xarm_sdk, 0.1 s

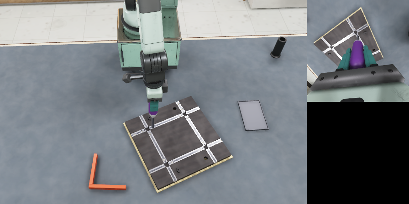R 371 2 184, 0 0 -100, -100 -4 0, 34. Camera 1001 -31 1071, -58 3 -81, 5 100 0
arm.set_servo_cartesian([370.8, 2.1, 184.3, 179.7, -0.2, -87.7])
arm.set_gripper_position(308)

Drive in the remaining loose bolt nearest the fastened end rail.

arm.set_servo_cartesian([370.1, 2.4, 182.2, 180.0, -0.1, -87.8])
arm.set_gripper_position(222)
